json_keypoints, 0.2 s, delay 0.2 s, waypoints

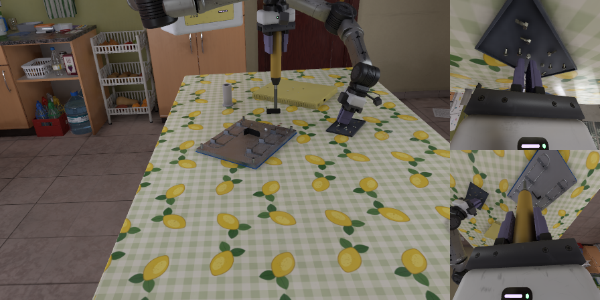R 554 -12 336, 0 0 -100, -21 -98 0, 31. L 529 304 26, -15 -31 -94, 90 -44 0, 7. Base. Camera 1434 -613 571, -80 38 -47, 46 89 -6
{"right": {"points": [554.2, -12.4, 455.9, 559.3, 13.3, 336.0, 548.6, -37.0, 335.8]}, "left": {"points": [547.5, 341.0, 138.7, 541.1, 298.5, 25.9, 516.8, 310.4, 26.0]}, "base": [0.0, 0.0, 0.000]}

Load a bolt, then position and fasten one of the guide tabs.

{"right": {"points": [554.9, -11.4, 456.1, 557.1, -1.1, 336.1, 552.9, -20.7, 336.0]}, "left": {"points": [547.7, 340.8, 132.8, 541.7, 298.0, 19.9, 516.2, 310.8, 20.0]}, "base": [-0.5, 0.4, 0.000]}
